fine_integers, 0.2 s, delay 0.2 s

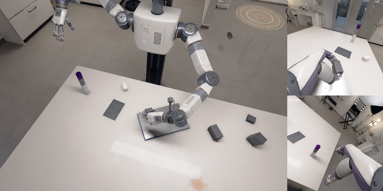R 344 -488 1169, 0 0 -100, 100 0 0, 96, tips 15 -12 123, 21 106 124, 4 106 125, -13 107 122, -28 104 102. L 574 111 902, -57 -42 -71, -58 81 -2, 38, tips 16 -20 124, 23 -72 125, 7 -74 125, -10 -43 56, -22 -42 51. Base. Camera 1046 200 1784, -54 -15 -83, -29 96 2
34365,-48774,116875,-22183,-22204,-20,9600,1495,-1194,12310,2112,10563,12425,395,10617,12531,-1255,10667,12163,-2815,10435,10223,57356,11066,90231,7203,-22723,3178,3829,1554,-1971,12396,2350,-7247,12517,675,-7352,12533,-1043,-4262,5603,-2188,-4205,5091,0,0,0

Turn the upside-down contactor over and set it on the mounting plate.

34376,-48802,116877,-22182,-22203,-25,9600,1493,-1193,12310,2112,10562,12425,394,10616,12531,-1256,10666,12164,-2816,10434,10224,57260,11039,89212,7201,-22724,3184,2379,1786,-4731,11638,2229,-5946,12214,537,-5750,12020,-1064,-4287,5576,-2125,-4130,5113,1,21,0
